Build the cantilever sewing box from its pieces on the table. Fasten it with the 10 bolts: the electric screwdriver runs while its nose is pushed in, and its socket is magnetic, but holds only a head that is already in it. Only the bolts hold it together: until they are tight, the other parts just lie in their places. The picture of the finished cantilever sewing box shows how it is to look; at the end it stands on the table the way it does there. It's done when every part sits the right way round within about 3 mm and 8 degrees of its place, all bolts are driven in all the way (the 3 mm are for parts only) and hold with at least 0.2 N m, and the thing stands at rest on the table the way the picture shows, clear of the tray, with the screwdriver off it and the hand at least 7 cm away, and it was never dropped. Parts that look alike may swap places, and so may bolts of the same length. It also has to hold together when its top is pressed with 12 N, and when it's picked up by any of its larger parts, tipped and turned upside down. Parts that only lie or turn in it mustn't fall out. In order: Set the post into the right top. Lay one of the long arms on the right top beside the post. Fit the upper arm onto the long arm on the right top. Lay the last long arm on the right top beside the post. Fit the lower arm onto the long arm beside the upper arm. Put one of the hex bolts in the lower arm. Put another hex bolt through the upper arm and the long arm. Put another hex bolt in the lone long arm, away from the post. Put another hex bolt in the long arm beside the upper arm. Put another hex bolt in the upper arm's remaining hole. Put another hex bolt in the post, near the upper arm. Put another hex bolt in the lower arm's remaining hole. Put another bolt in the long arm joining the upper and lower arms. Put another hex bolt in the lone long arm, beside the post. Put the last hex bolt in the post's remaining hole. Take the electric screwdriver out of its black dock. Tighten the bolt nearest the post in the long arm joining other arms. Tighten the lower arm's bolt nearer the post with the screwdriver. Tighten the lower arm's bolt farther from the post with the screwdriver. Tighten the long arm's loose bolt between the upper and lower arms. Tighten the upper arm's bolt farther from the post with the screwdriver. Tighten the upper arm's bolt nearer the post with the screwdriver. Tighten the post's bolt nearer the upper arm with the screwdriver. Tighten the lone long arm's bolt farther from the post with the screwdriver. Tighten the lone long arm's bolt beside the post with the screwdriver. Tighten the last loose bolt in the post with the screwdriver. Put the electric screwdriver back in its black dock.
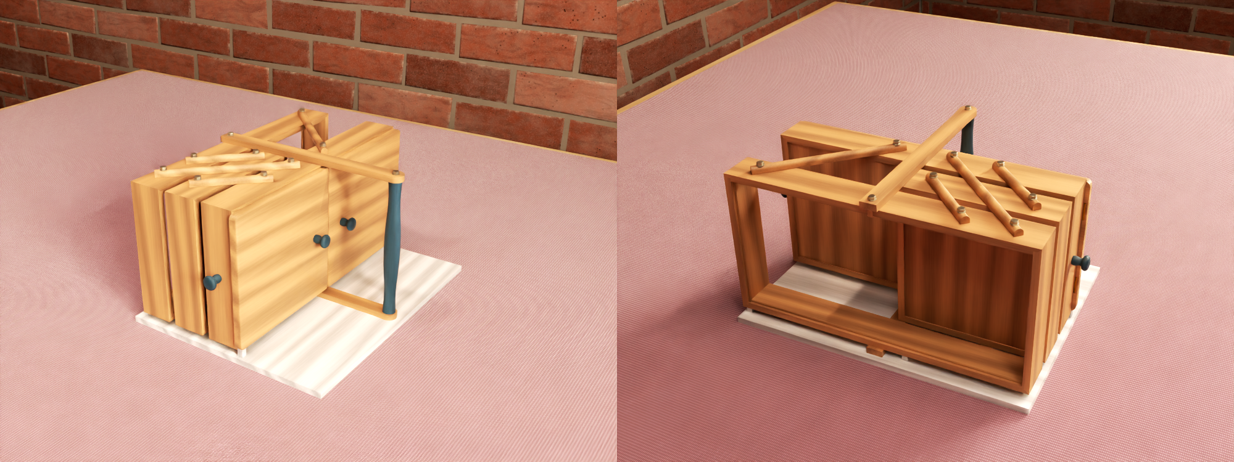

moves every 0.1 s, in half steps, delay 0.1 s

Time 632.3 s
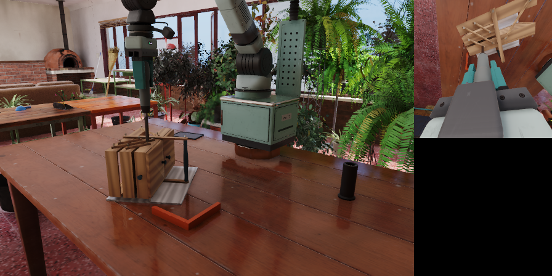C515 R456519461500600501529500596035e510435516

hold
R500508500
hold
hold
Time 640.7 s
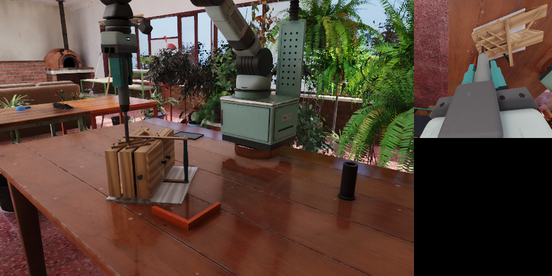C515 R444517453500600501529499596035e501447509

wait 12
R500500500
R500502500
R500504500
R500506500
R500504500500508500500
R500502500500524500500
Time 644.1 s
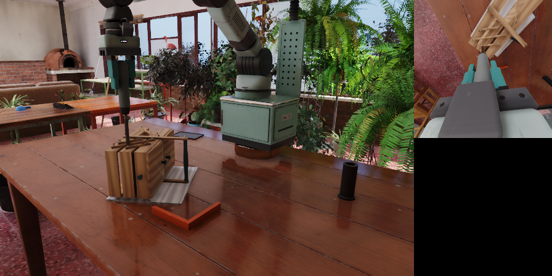C515 R444519452500600500577500564035e503448506

R502502500
hold
R500506500
hold
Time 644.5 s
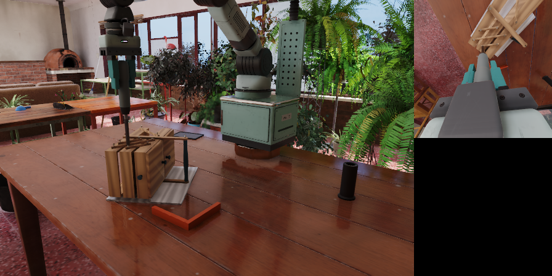C515 R444519452500600500577500564035e503448506

R500508500
hold
hold
R500508498
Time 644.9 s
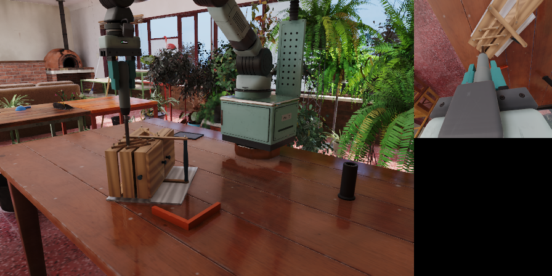C515 R444519452500600500577500564035e503448506

hold
hold
R500508500
hold
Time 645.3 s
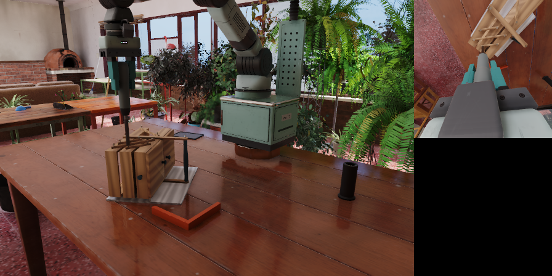C515 R444520452500600500577500564035e503448506

hold
R500508500
hold
hold
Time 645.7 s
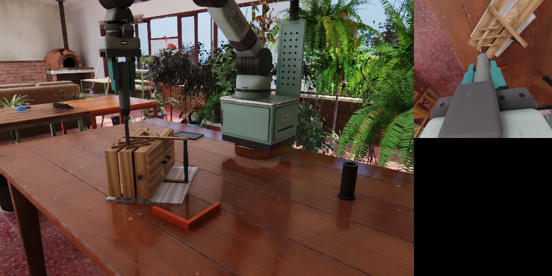C515 R444520452500600500577500564035e503448506

hold
hold
hold
hold
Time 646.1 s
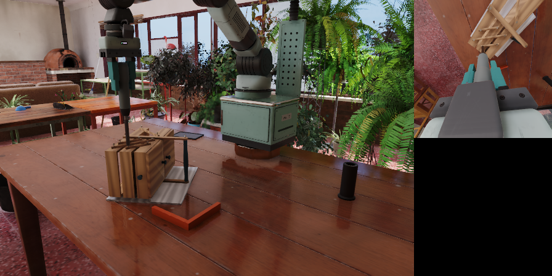C515 R444520452500600500577500564035e503448506

hold
hold
R500506502
hold
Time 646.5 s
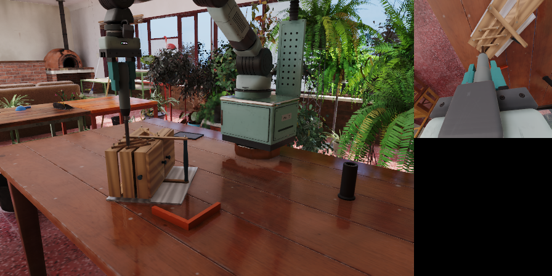C515 R444520452500600500577500564035e503448506

R499506504
R500508502
hold
hold
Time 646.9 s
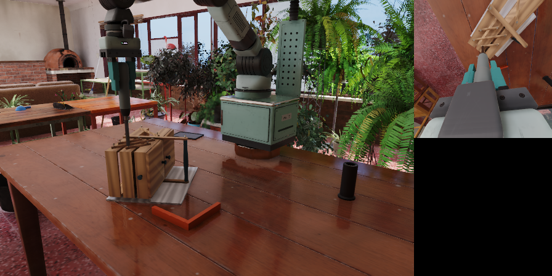C515 R444520452500600499577500564035e503448506

hold
hold
R500508502
hold
